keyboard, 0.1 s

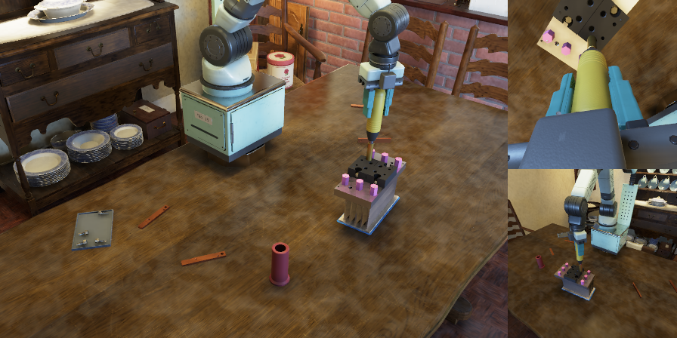R 303 581 1148, 0 100 1, -97 0 -24, 36. Camera 877, 0 55 84, 100 0 0

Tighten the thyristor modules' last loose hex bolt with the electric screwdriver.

> r8 x36
